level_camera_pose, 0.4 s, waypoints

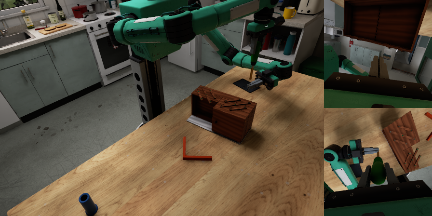R 385 398 879, 0 100 0, -87 0 -49, 34. L 392 592 881, -92 14 -36, 36 0 -93, 2. Base. Camera 1544, -6 61 79, 100 10 0
R596600470500600500413500451034 L598648470408514464536500407002 B500500500

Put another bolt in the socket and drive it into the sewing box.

R596604469500600500413500451000 L598648470408514464536500407000
